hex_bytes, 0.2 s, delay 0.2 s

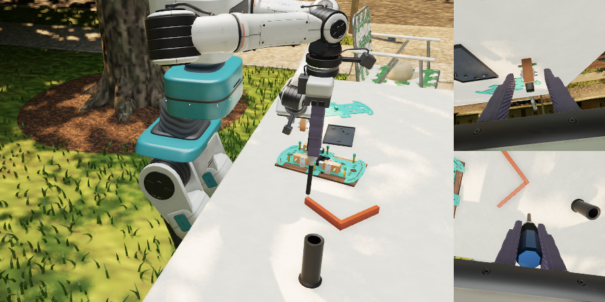R 185 436 835, -1 100 0, -28 0 -96, 28. L 252 613 1371, 25 61 75, -95 0 32, 54. Base. Camera 658, -1 47 88, 100 1 0

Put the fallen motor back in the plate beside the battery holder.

800800800800800800DC77FA808851800800800948800800800
